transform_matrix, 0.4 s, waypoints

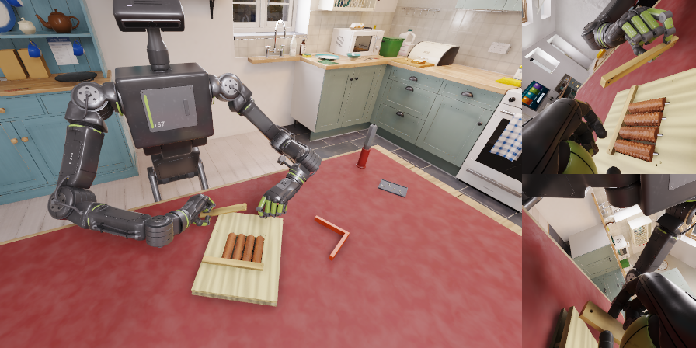R 346 42 85, -10 66 -75, -81 39 45, 7, tips 18 31 107, 18 61 108, 7 45 63, -10 43 56, -22 42 51. L 468 205 110, 25 -26 -93, -15 94 -30, 22, tips 16 -21 107, 17 -72 108, 6 -44 74, -10 -40 66, -21 -39 59. Base. Camera 944 -78 681, -72 37 -58, 43 90 3
right matrix: -0.582 -0.807 -0.097 0.346 -0.645 0.386 0.659 0.042 -0.495 0.446 -0.746 0.085; gripper: 0.007; thumb: 0.018 0.031 0.107; index: 0.018 0.061 0.108; middle: 0.007 0.045 0.063; ring: -0.010 0.043 0.056; little: -0.022 0.042 0.051
left matrix: -0.956 -0.154 0.251 0.468 -0.220 0.940 -0.261 0.205 -0.195 -0.305 -0.932 0.110; gripper: 0.022; thumb: 0.016 -0.021 0.107; index: 0.017 -0.072 0.108; middle: 0.006 -0.044 0.074; ring: -0.010 -0.040 0.066; little: -0.021 -0.039 0.059
base: 0.000 0.000 0.000

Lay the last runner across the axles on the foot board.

right matrix: -0.472 -0.878 -0.073 0.349 -0.831 0.416 0.369 0.052 -0.293 0.235 -0.927 0.063; gripper: 0.000; thumb: 0.018 0.040 0.103; index: 0.020 0.050 0.101; ring: -0.011 0.042 0.056; little: -0.021 0.042 0.051
left matrix: -0.956 -0.155 0.250 0.468 -0.220 0.940 -0.261 0.205 -0.195 -0.305 -0.932 0.110; index: 0.016 -0.072 0.108; ring: -0.010 -0.040 0.065
